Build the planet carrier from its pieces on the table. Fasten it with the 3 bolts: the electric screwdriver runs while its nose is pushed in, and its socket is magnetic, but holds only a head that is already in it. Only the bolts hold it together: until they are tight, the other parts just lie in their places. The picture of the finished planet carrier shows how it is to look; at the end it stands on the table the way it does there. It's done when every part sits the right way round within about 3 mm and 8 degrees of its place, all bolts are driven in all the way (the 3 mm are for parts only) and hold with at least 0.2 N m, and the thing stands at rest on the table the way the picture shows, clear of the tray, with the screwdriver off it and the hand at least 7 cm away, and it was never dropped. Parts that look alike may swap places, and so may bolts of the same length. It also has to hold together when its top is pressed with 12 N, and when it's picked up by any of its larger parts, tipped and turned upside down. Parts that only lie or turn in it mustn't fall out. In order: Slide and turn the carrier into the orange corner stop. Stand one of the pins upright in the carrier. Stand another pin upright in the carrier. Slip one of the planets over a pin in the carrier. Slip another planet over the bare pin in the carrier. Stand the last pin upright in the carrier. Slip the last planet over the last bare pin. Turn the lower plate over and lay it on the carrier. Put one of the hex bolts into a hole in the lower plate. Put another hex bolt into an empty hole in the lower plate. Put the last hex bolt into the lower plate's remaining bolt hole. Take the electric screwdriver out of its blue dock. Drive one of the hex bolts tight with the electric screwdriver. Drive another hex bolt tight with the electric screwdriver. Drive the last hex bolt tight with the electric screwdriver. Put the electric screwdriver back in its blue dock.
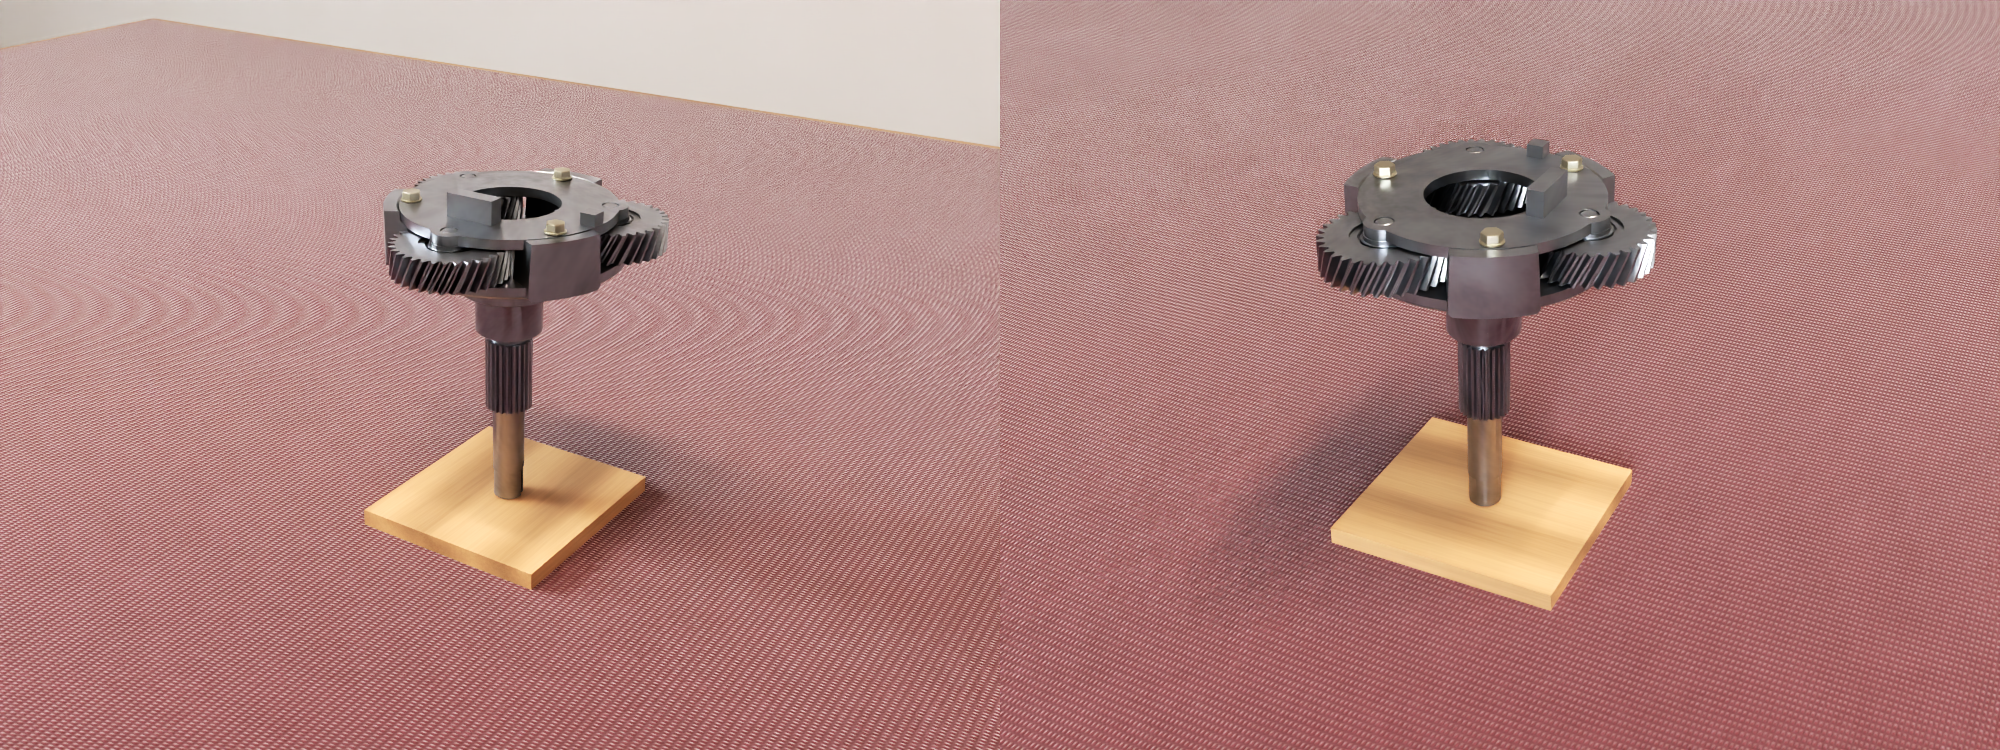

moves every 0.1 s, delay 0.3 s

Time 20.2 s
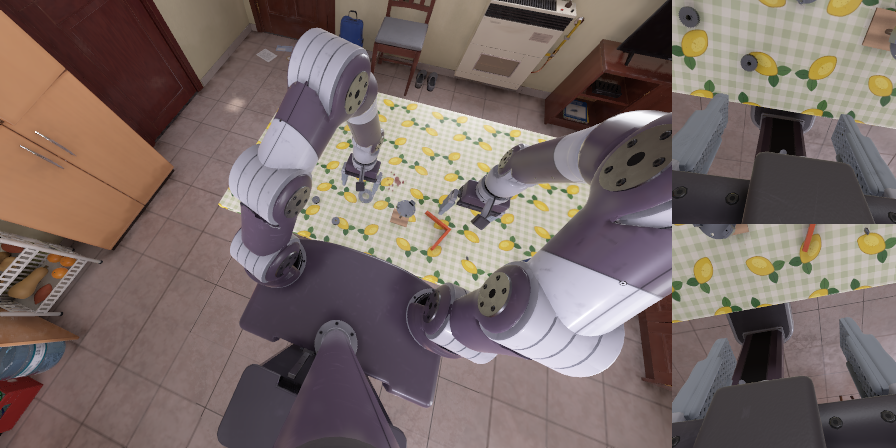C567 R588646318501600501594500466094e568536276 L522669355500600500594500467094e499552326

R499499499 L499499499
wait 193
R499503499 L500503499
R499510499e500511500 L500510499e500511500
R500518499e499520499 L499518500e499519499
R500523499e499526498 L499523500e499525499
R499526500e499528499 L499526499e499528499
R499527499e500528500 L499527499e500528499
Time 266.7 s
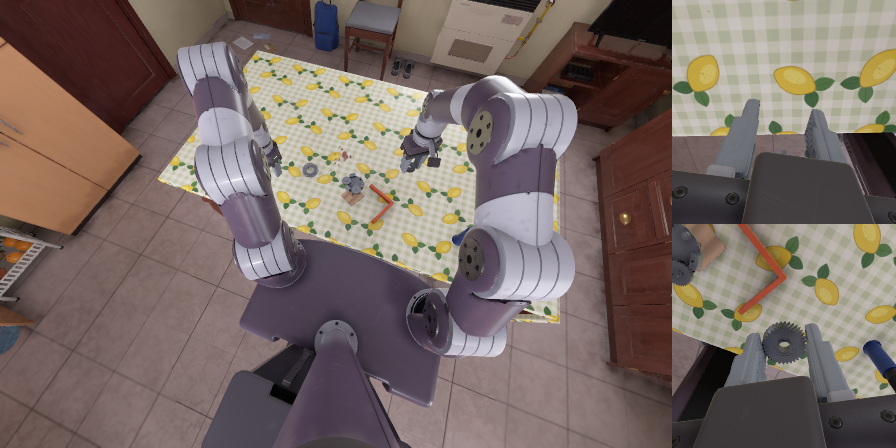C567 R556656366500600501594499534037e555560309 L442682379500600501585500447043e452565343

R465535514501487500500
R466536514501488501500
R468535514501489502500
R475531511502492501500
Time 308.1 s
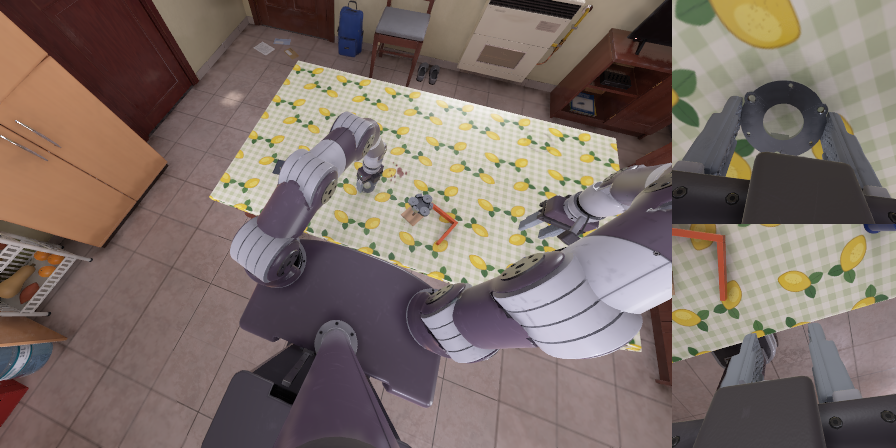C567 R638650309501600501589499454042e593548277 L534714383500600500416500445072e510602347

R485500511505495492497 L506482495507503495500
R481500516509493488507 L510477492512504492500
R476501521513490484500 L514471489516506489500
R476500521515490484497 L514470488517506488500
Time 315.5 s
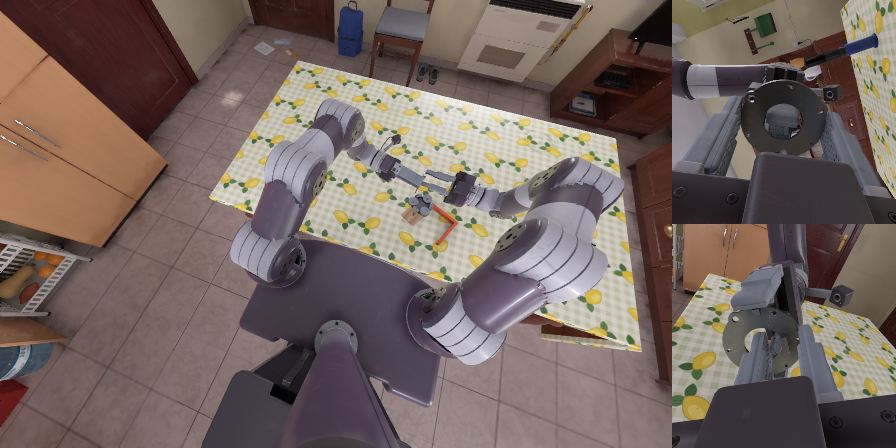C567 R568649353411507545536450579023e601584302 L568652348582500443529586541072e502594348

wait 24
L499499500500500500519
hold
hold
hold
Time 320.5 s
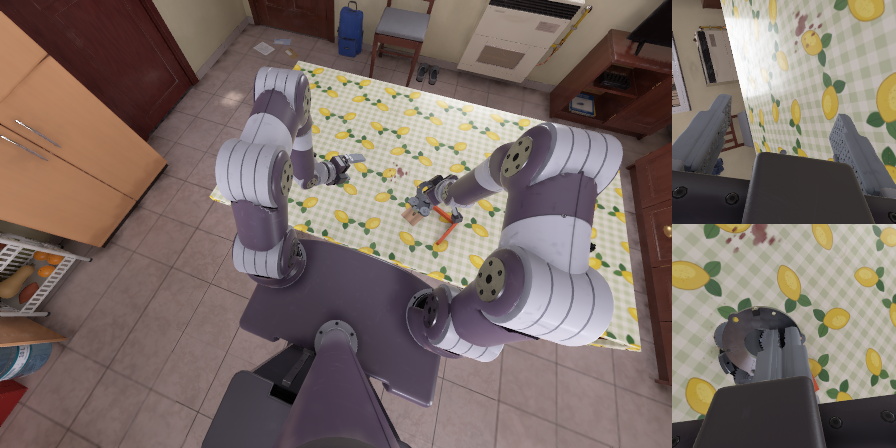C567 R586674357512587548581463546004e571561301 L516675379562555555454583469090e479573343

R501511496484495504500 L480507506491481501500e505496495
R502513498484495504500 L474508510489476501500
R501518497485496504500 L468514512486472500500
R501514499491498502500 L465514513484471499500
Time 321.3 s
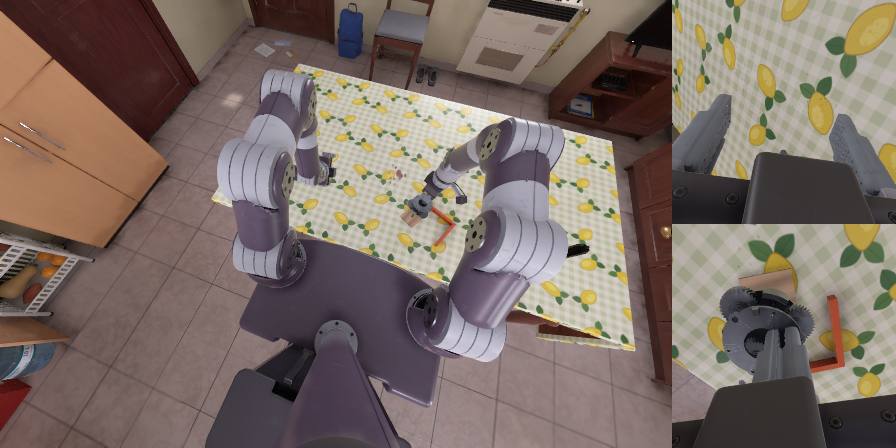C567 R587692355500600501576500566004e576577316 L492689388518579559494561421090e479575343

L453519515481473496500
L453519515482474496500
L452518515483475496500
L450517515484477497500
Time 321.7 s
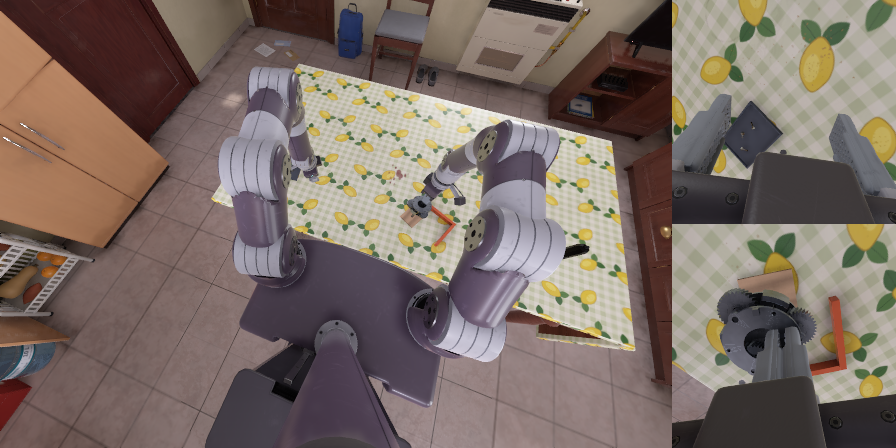C567 R587693355500600502576499565004e576577316 L473697394502593538532535412090e469579350

L453516515486479498500
L462514513489482498500
L471511510492487499500
L480507507495491500500
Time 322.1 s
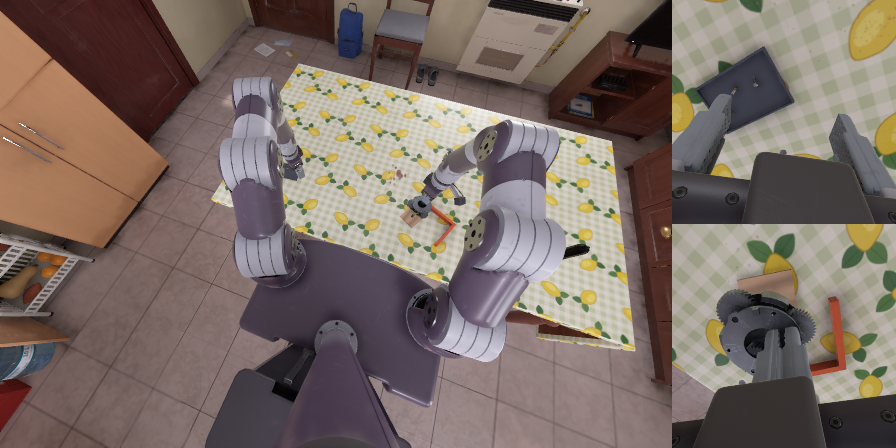C567 R587693355500600502576499565004e576577316 L452706400499599512564510424090e456592356

L488503504498495501500
L494501502500498501500
L499499500
hold
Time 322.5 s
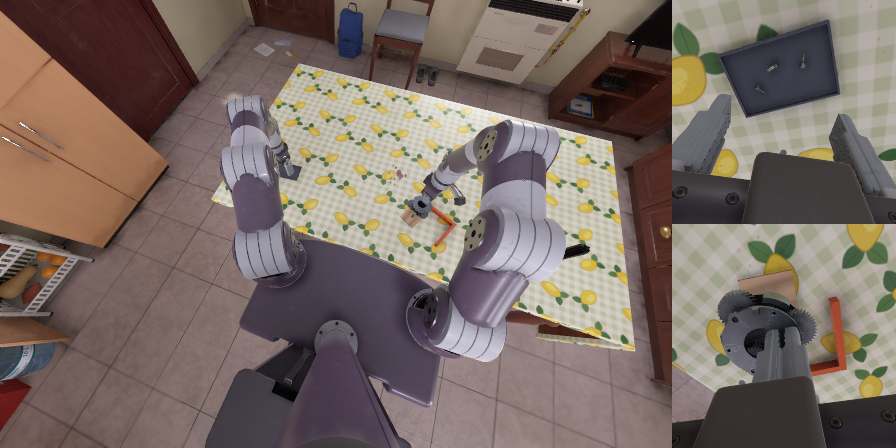C567 R587693354500600502576499565004e576577316 L441710404501600501577500436090e451601358

L501499499500500500500
hold
hold
hold
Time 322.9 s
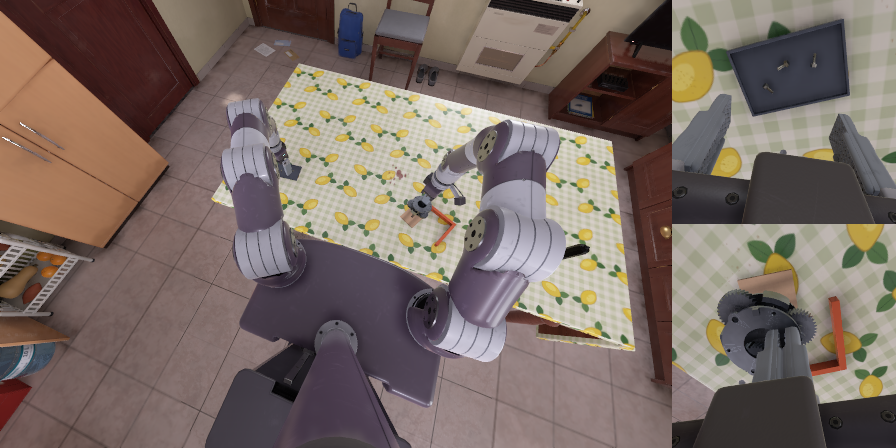C567 R587693355500600502576499565004e576577316 L440711404500600501577500436090e451602358

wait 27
R500501499500499501500
R500503499500499502500
R500503499500500502500
R500502499
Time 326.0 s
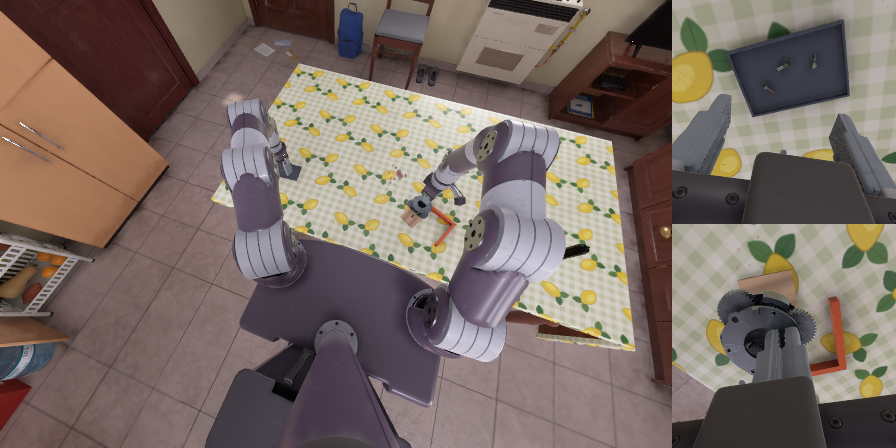C567 R587693355500600502575499566004e576577316 L440711405500600501577500436090e451602358

hold
R501500498
hold
hold
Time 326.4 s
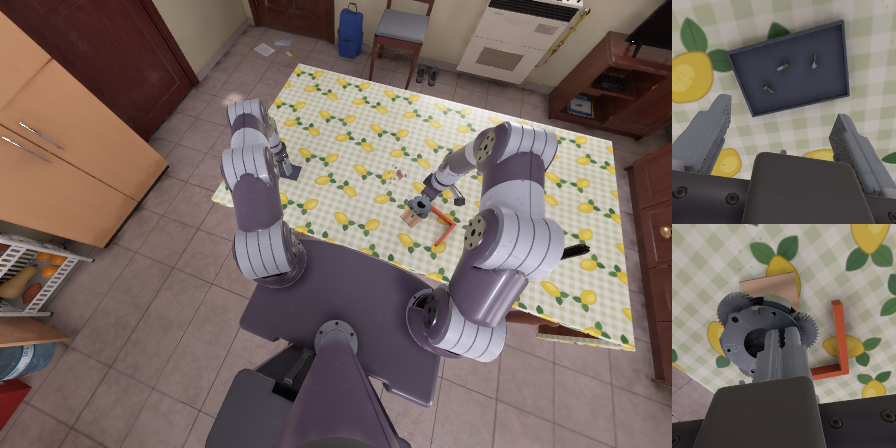C567 R587694355498600501575501566004e577578316 L440711404500600501577500436090e451602358

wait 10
R500499499499500500500
R500499499499500499500
R500500499
R500501498
hold
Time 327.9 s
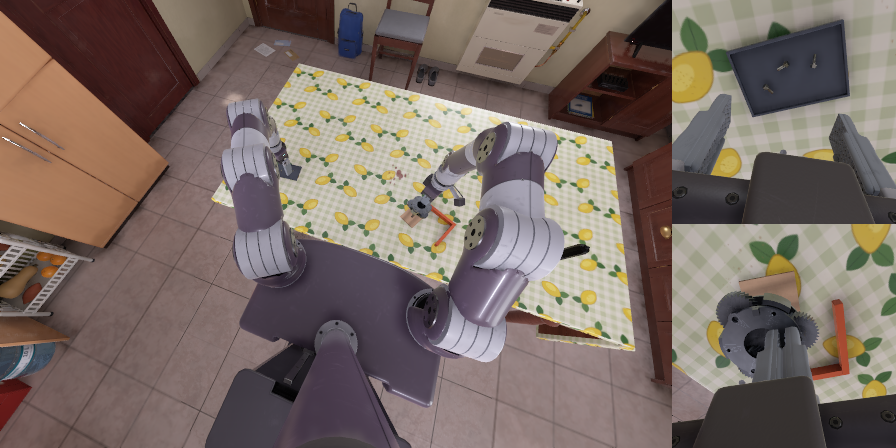C567 R587694355498600501575501566004e577579317 L440711405500600501577500436090e451602358

R500501499
hold
hold
hold
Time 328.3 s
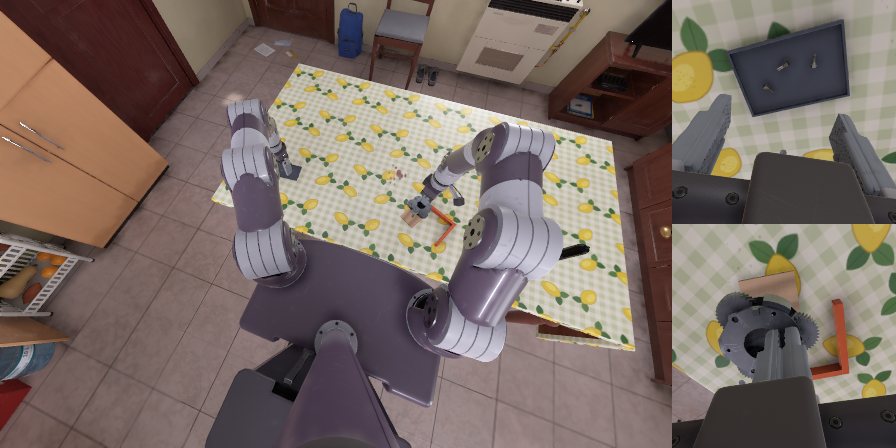C567 R587695355499600500575501566004e577579317 L440711405500600501577500436090e451602358

hold
hold
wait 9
R501500499
R502500499
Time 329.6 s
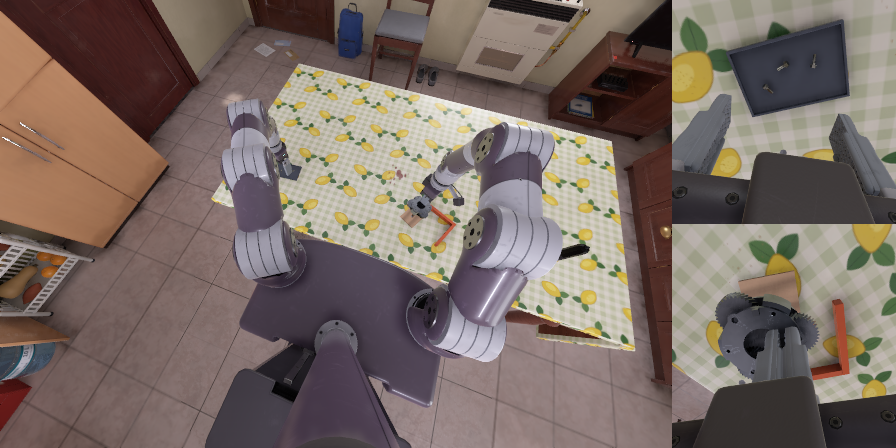C567 R587695355499600500575501566004e577579317 L440711405500600501577500436090e451602358

hold
R501500500
hold
R500499500
R499499499
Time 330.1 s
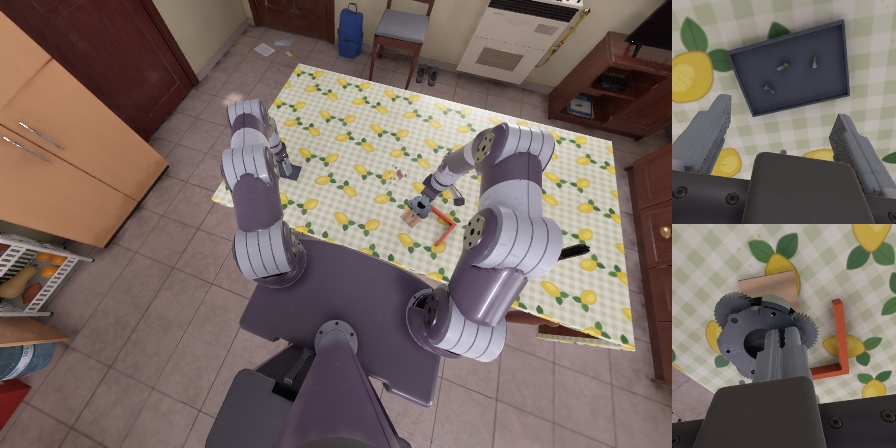C567 R587695355499600500575501566004e577580317 L440711405500600501577500436090e451602358

hold
R500499498
hold
L500498499
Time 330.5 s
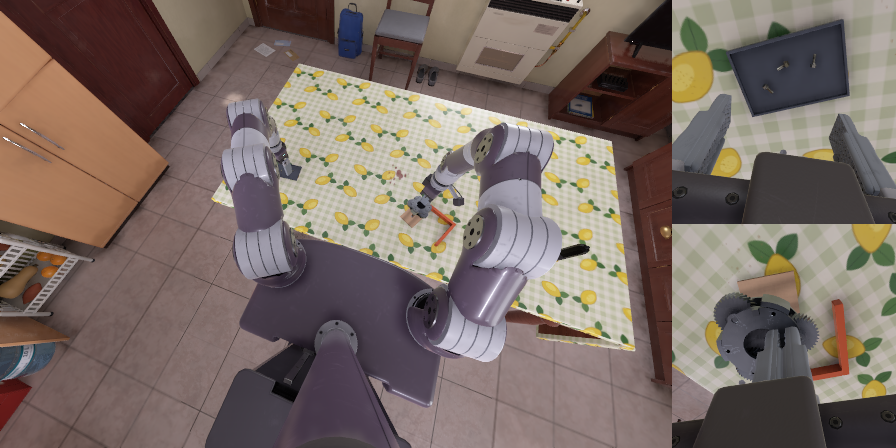C567 R587695355499600500575501566004e577579317 L440711405500600501577500436090e451602358

R501499498
hold
R501499499
hold
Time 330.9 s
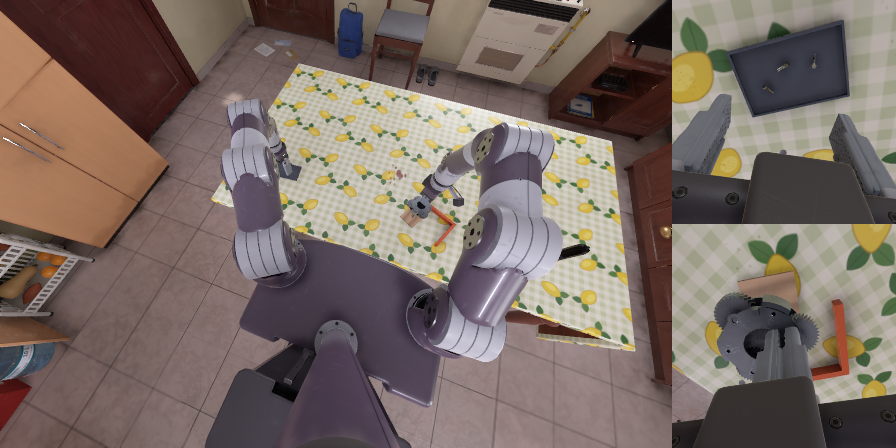C567 R587695354499600501575501566004e577579317 L440711405500600501577500436090e450602358

hold
hold
hold
hold
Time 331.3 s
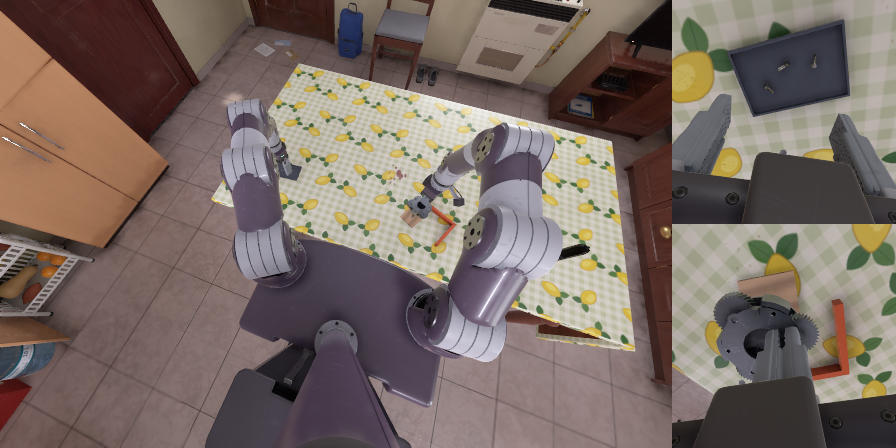C567 R587695354499600500575501566004e577579317 L440711405500600501577500436090e451602358

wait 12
R500500499
R500501499
hold
R500501499500500500515
R500501499500500500509
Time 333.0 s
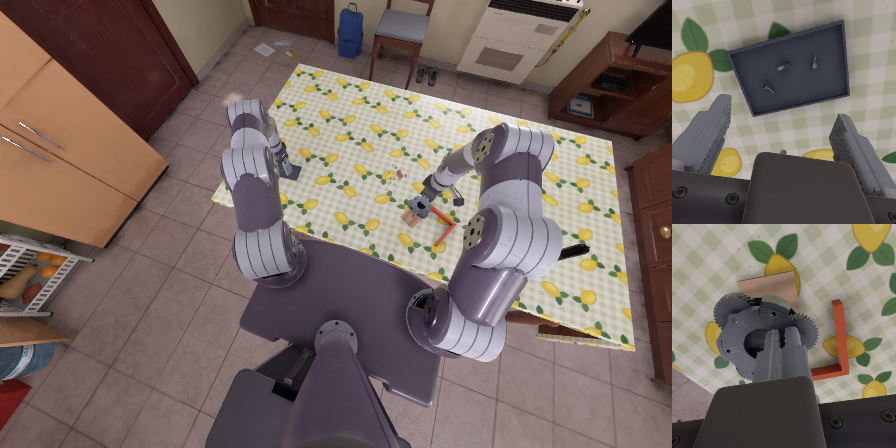C567 R587695355499600501575501566004e577580317 L440711405500600501577500436090e451602358

hold
hold
hold
hold
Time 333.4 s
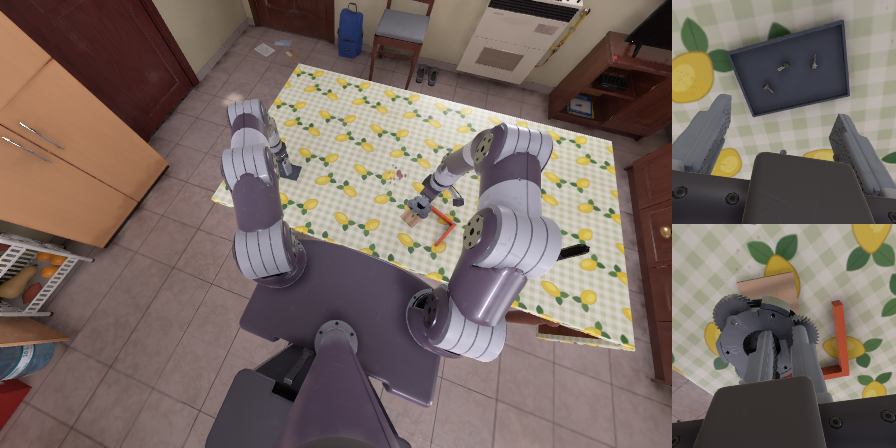C567 R587696355499600501575501566014e577580317 L440711405500600501577500436090e451602358

hold
hold
hold
hold
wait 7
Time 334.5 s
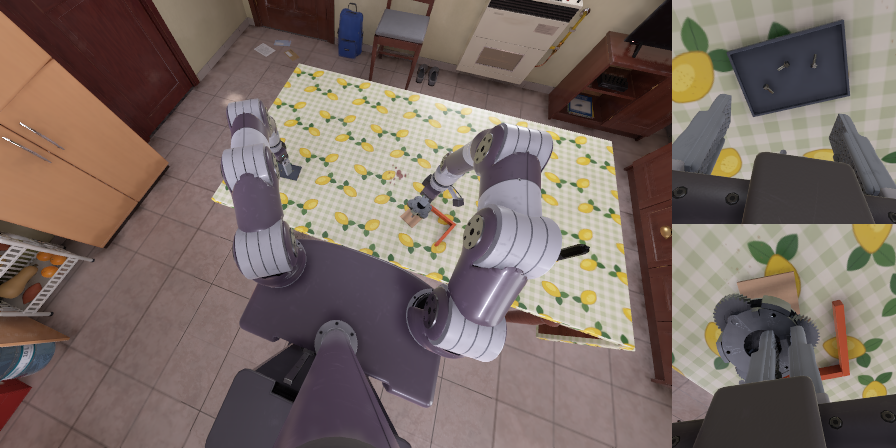C567 R587696355499600501575501566013e577580317 L440711405500600501577500436090e451602358

hold
hold
hold
hold
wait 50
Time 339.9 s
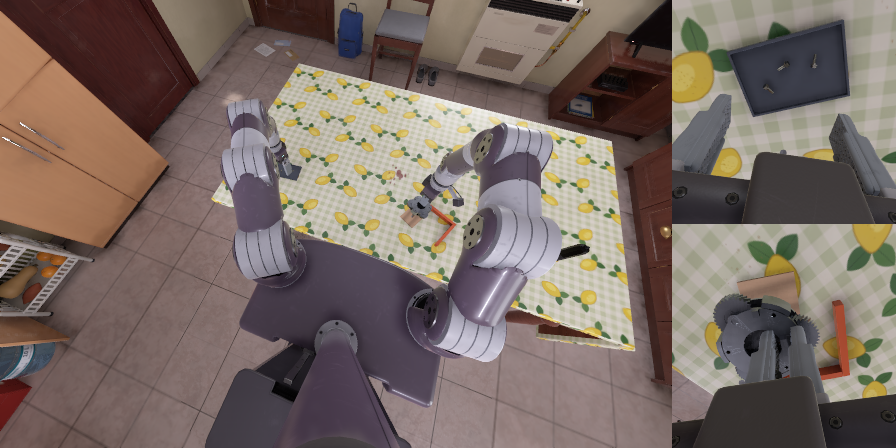C567 R587696355499600501575501566013e577580317 L440711405500600501577500436090e451602358

hold
hold
hold
hold
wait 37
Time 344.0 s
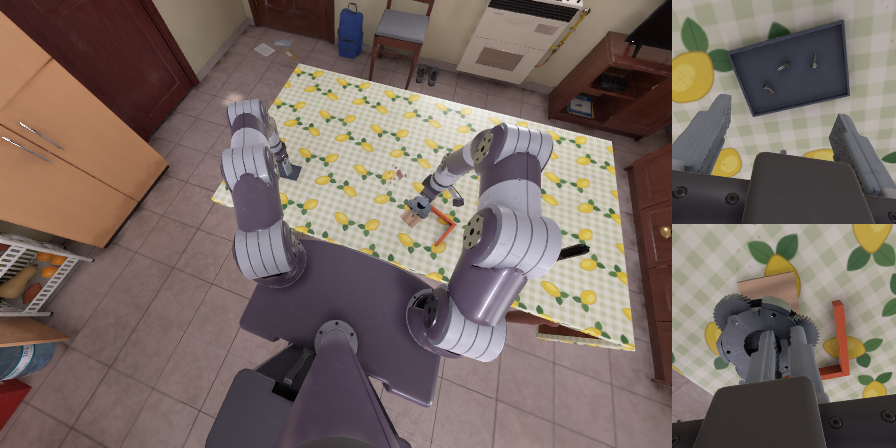C567 R587696355499600501575501566013e577580317 L440711405500600501577500436090e451602358

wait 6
R501498499 L501499499500499500500
R501494498 L501499499500496500500
R502490497 L502500499500491500500
R507488494502503500500 L502501499500483500500
R514488490504506498508 L503502499501476500500
R523491485507512497500 L504502500501471500500
R530495481510517496511 L504502499500469500500
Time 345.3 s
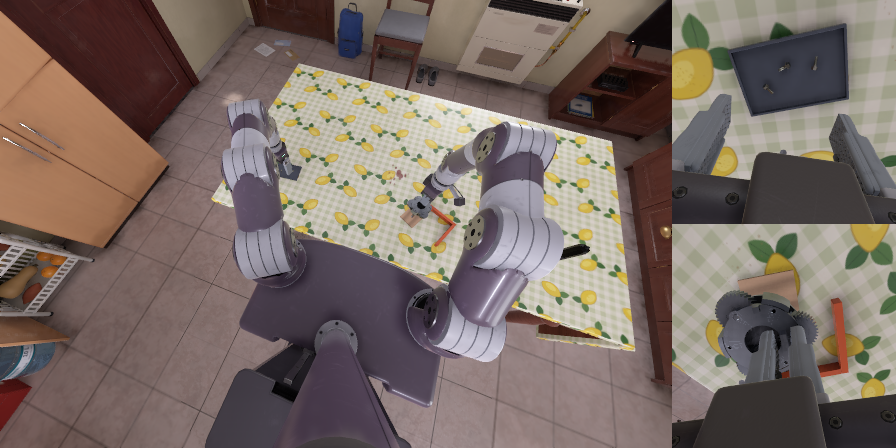C567 R588693354499600501576500566013e577577315 L441711405500600500583500444090e451603358

R537497477513522495500 L504501499500469500500
R541497474515525494510 L503502499500468500500
R543498474517527494500 L503502499500468500500
R543498474518527494510 L503502499500468500503
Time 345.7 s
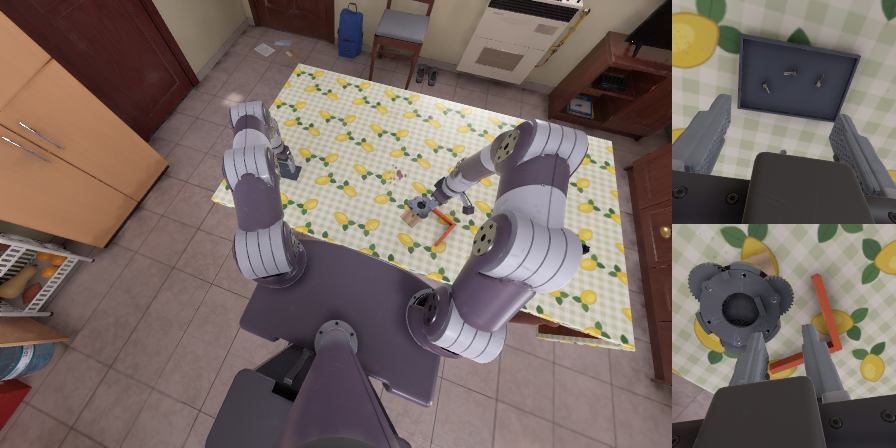C567 R598690348505599513587489548033e583571308 L442713405500600501599500485090e452604358

R544497473518527493500 L503502500500468500500
R543496473518526493510e521505484 L503502500500468500482
R542496474519526492500 L503501499500468500500
R541496474520525492500 L503501499501469500481
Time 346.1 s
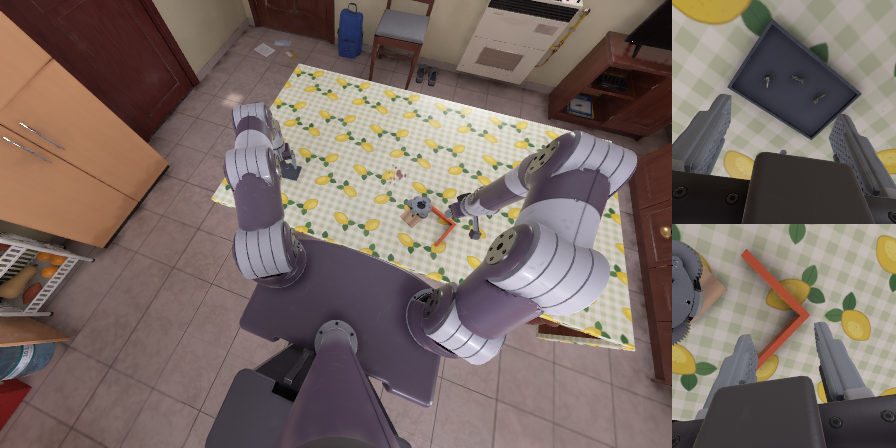C567 R616689338522592533597475506053e592570298 L443714406500600501594500533093e452605359

R542496473520525492500 L503502499501468500500
R543495473521524491500 L502501500500468500484
R544495471521524490500 L502502500500469500500
R544495470522523490504 L503502499500469500484
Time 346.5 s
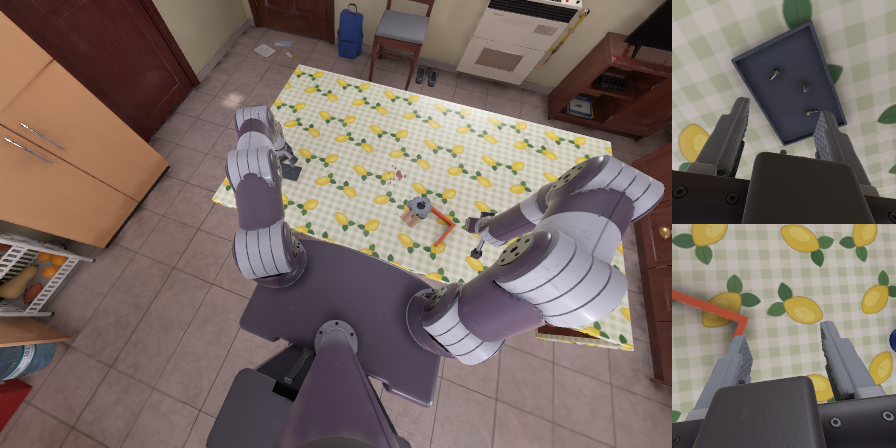C567 R635688327545577545588470462063e601576291 L444716406500600501568499573057e453607359

R545494468522522490500 L503502499500468500500
R545494467521521489500 L503502499500468500492
R544494468520519489497 L503502500500468500500
R542495470518516490500 L502502500500468500500
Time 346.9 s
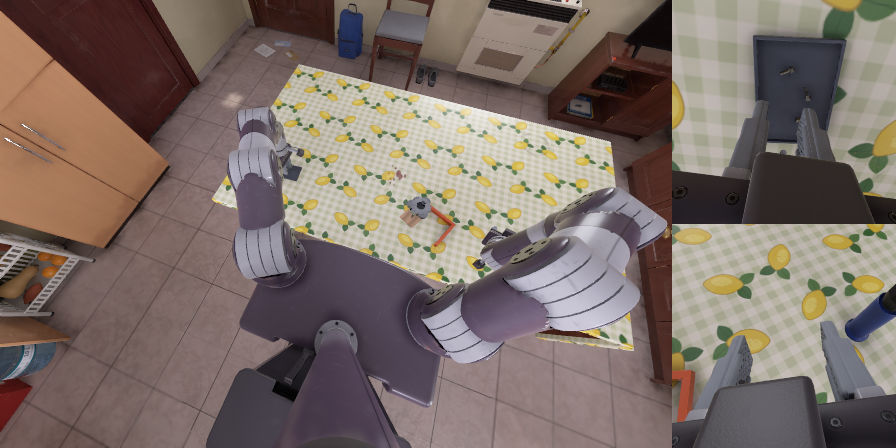C567 R654686315570555546565479427067e609586283 L445717406500600500527500596025e454609359

R535496474514512492500 L502502500501468500500
R526497479510509493500 L503502499501468500500
R517497486506506495500 L503502499500468500500
R510498492503504498500 L503503499500469500500
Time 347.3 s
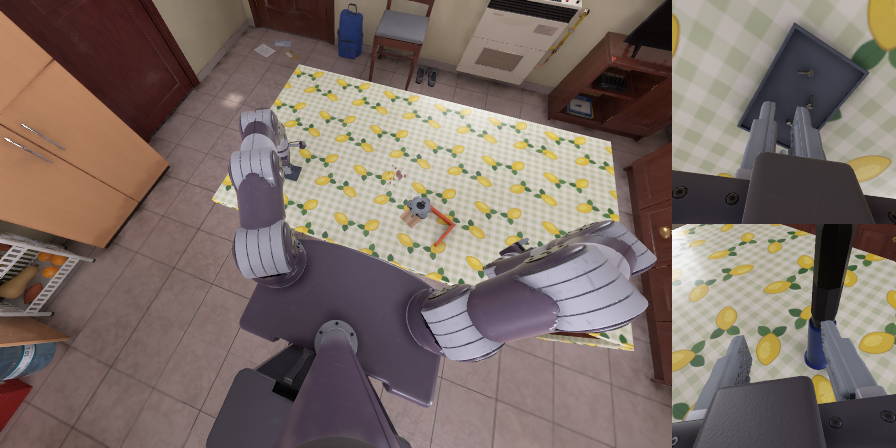C567 R672683302587532539542494410064e616597276 L446719406500600500478500598017e454610359

R504498496502502499500 L503503500500472500500
R501499498 L503502500500476500500
L502501499500483500500
L501501499500490500500
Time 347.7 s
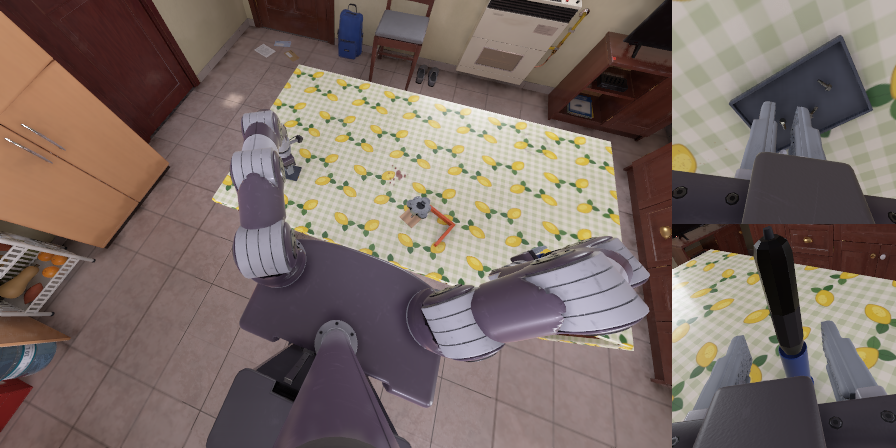C567 R679683297591524534535500406064e617600274 L447720406500600500436500577017e455611360

hold
L499499500
hold
hold
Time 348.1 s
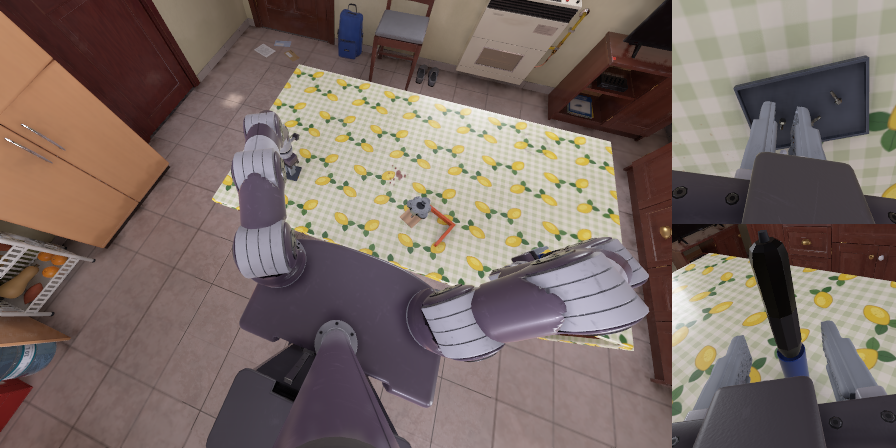C567 R679683297591524534535500406064e617600274 L448721406500600500421500561017e456612360

hold
L500499499
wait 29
L500499499500499500503
L500501499500493500500
L500503499500487500495
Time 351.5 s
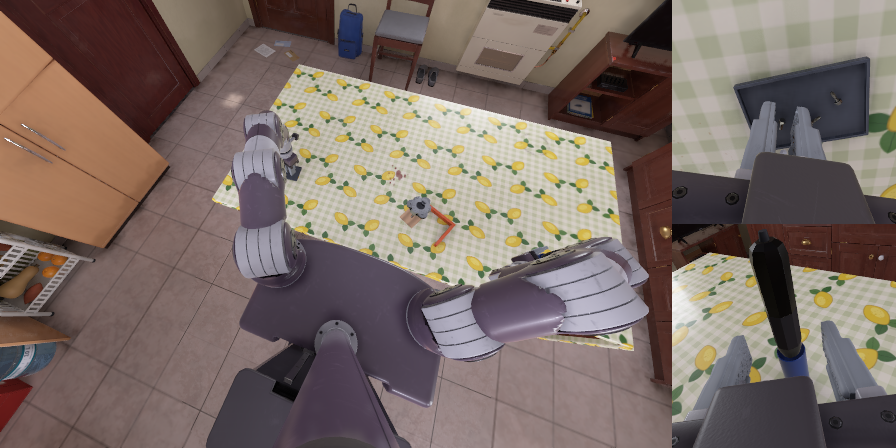C567 R679683297591524534535500406064e617600274 L448721406500600500421500561017e456612360

L500504499500490500500
L500505499
L500505499
L500504499501500500500
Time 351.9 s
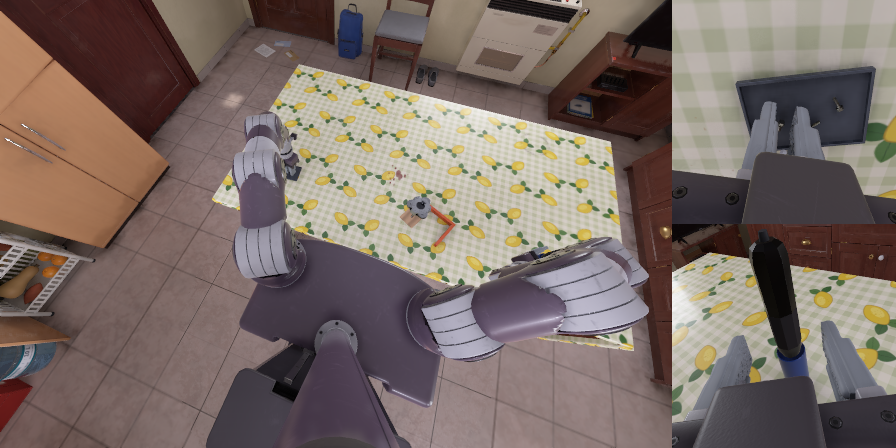C567 R679683297591524534535500406064e617600274 L448722406500600500414500550015e456613360

L500504499
L499504499
L500499499
L500499499
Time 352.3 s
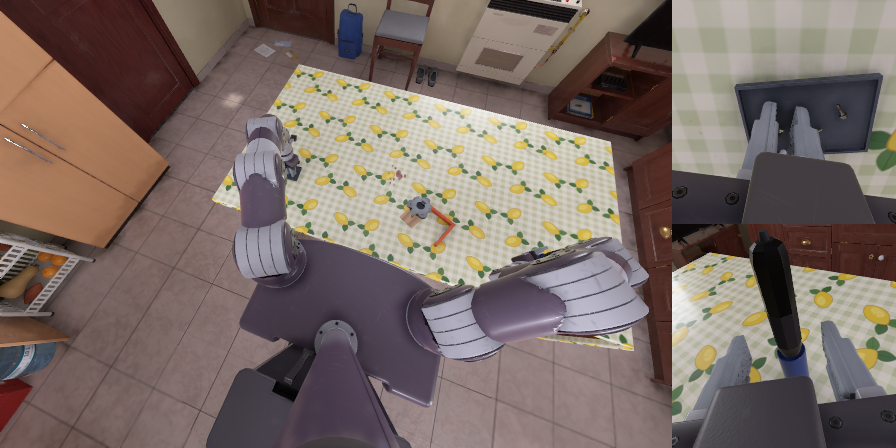C567 R679683297591524534535500406064e617600274 L448725406500600500413500550015e456615359

hold
hold
L499499499
hold
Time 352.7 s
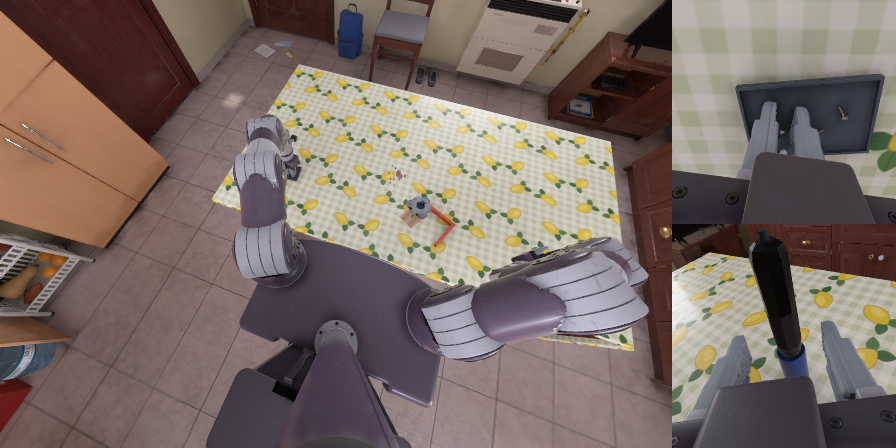C567 R679683297591524534535500406064e617600274 L448725406500600500413500550015e456615359

L499499500500500500485
hold
hold
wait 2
L500498499
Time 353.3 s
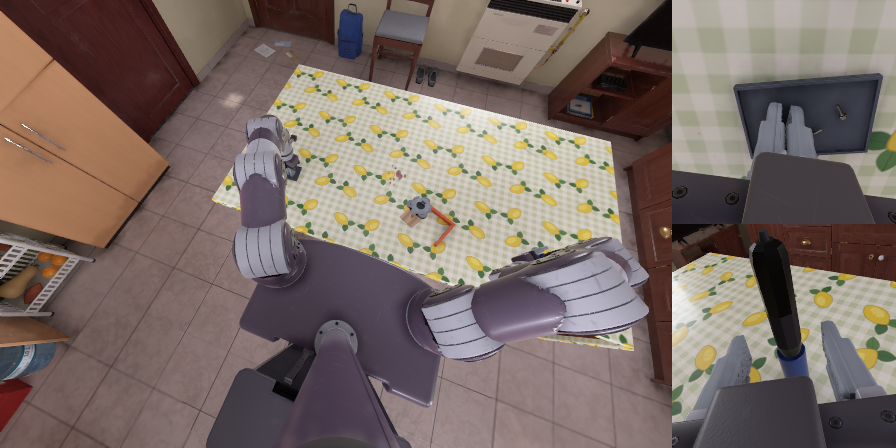C567 R679683297591524534535500406064e617600274 L448724406500600500413500550006e456615359

L500496499
L499493499
L499491499
L500489499
L500488498
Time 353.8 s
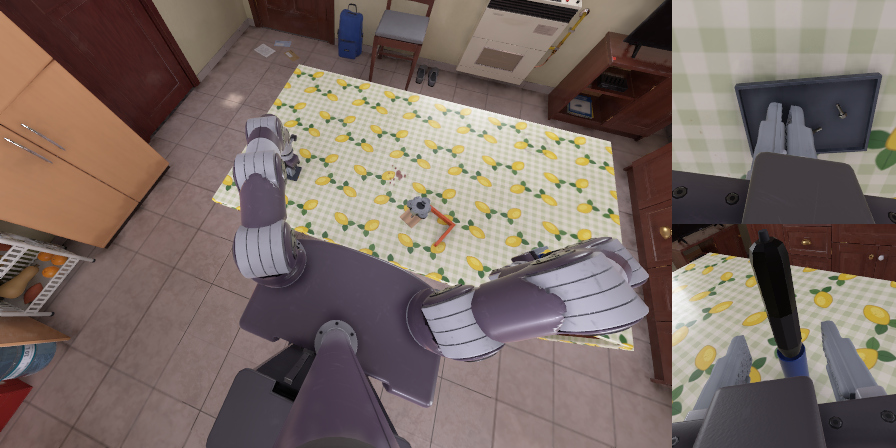C567 R679683297591524534535500406064e617600274 L448723406500600500413500550006e456614359

L500491499
hold
L499499500
L499499500
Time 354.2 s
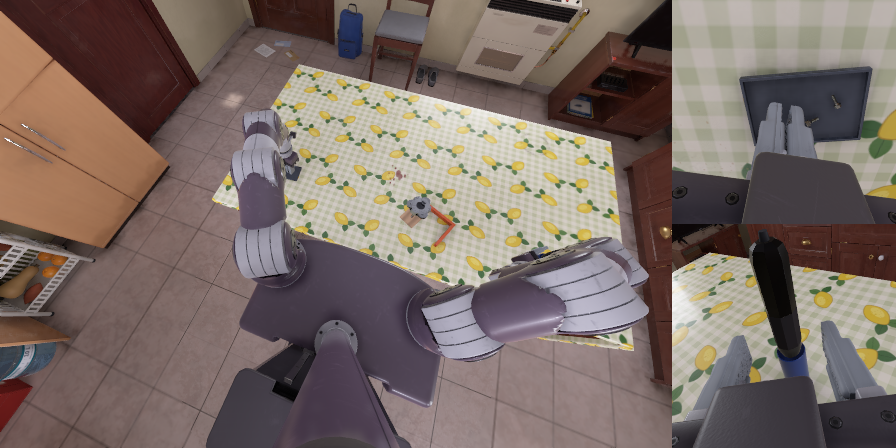C567 R679683297591524534535500406064e617600274 L448719406500600500413500550006e456610360

hold
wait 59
L501496498
L503493498501502500500
L510492496502506500500
